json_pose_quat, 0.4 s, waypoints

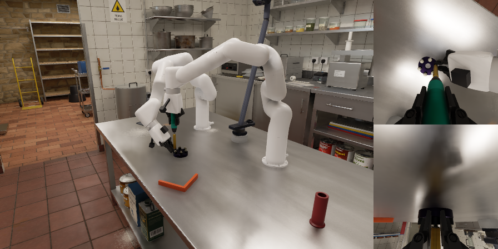R 455 -65 35, -42 54 -73, -79 -61 0, 16. L 440 -46 198, 0 -1 -100, 45 -89 1, 33. Camera 1022 1076 584, -48 -82 -31, -86 51 -2
{"right": {"position": [0.455, -0.065, 0.035], "rotation": [0.161, -0.836, 0.410, 0.328], "gripper": 0.016}, "left": {"position": [0.440, -0.046, 0.198], "rotation": [0.004, 0.973, 0.232, -0.003], "gripper": 0.033}}

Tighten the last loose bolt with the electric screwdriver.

{"right": {"position": [0.455, -0.066, 0.035], "rotation": [0.160, -0.836, 0.410, 0.328], "gripper": 0.000}, "left": {"position": [0.438, -0.044, 0.193], "rotation": [0.004, 0.973, 0.232, -0.002], "gripper": 0.000}}
